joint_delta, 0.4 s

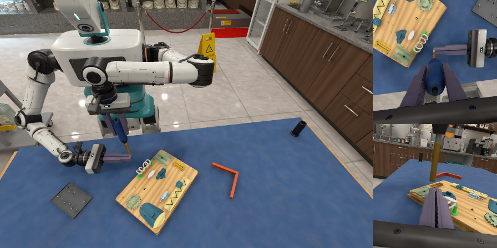R joints 17 37 -53 100 -50 38 -99, 359 51 87, 7 99 -8, 100 -7 0, 2. L joints 105 26 -85 114 -73 95 90, 351 59 264, 0 0 -100, 2 -100 0, 33. Torso joints 351. Base. Camera 801 238 768, -67 12 -73, 15 99 2

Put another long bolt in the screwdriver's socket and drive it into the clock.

R500500500501500500500498 L491502492489487496485490 B500500500
